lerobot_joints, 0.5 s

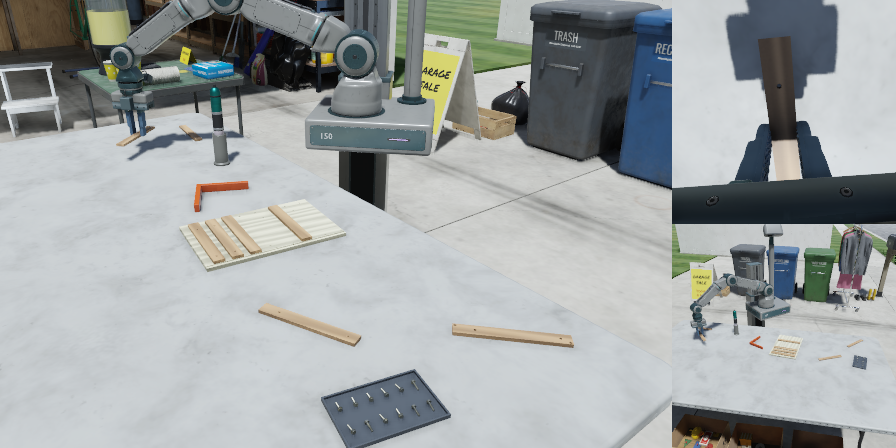R joints 88 62 5 62 -6 56 -81, 113 -665 64, 0 -1 -100, 2 100 -1, 22. Torso joints 514. Base. Camera 1607 222 556, -88 -16 -44, -18 98 0
{"j1.pos": 87.9, "j2.pos": 62.1, "j3.pos": 5.1, "j4.pos": 61.7, "j5.pos": -5.9, "j6.pos": 56.1, "j7.pos": -81.3, "grip.pos": 20, "t1.pos": 514.4, "forward.pos": 0.0, "left.pos": 0.0, "turn_left.pos": 0.0}

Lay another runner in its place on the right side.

{"j1.pos": 80.9, "j2.pos": 51.2, "j3.pos": 6.3, "j4.pos": 85.5, "j5.pos": -7.0, "j6.pos": 43.8, "j7.pos": -77.7, "grip.pos": 0, "t1.pos": 514.3, "forward.pos": 0.0, "left.pos": 0.0, "turn_left.pos": 0.0}
